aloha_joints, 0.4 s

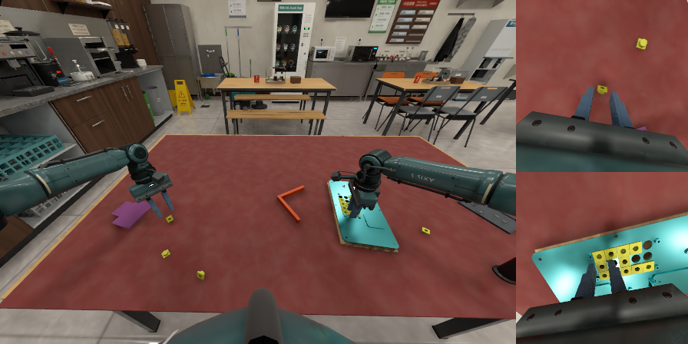R joints 85 50 -101 83 -92 75 -48, 513 -320 36, 0 -3 -100, 99 -15 0, 23. L joints 79 50 -92 68 105 -86 -117, 496 330 45, -23 -26 -94, -73 68 0, 30. Torso joints 333. Base. Camera 116 2 514, 79 2 -61, 2 -100 0
[1.376, 0.878, -1.605, 1.186, 1.840, -1.508, -2.049, 0.27, 1.482, 0.880, -1.770, 1.446, -1.613, 1.315, -0.836, 0.20, 0.333, 0.000, 0.000, 0.000]

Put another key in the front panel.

[1.337, 0.878, -1.606, 1.199, 1.827, -1.467, -2.044, 0.27, 1.482, 0.880, -1.770, 1.446, -1.613, 1.315, -0.836, 0.20, 0.333, 0.000, 0.000, 0.000]
